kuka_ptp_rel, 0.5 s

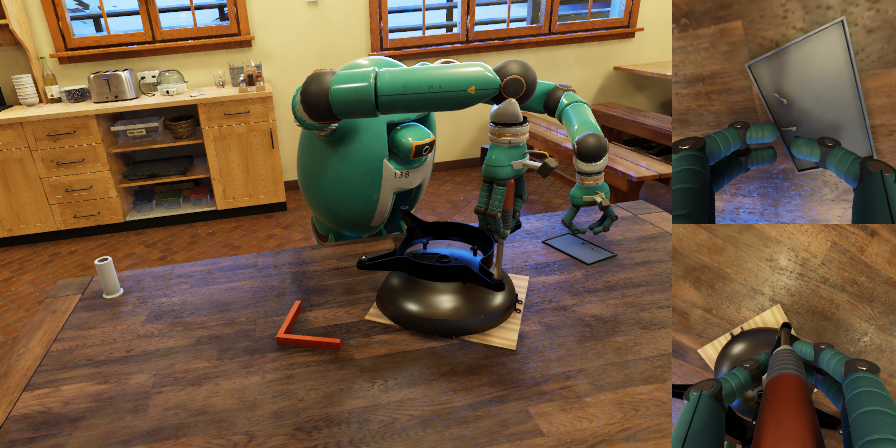R joints 111 62 -82 75 103 -91 127, 583 -248 254, 1 0 -100, 0 -100 0, 18, tips 0 -18 146, 12 16 146, -12 18 146. L joints 77 58 -67 95 -109 87 -77, 513 255 38, 4 15 -99, -65 -74 -14, 10, tips 0 14 129, 12 -13 131, -12 -13 131. Torso joints 445. Base. Camera 1001 -917 614, -73 55 -41, 63 77 -8

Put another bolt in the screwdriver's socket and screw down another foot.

R: GRIP(3.0)
L: GRIP(10.4)
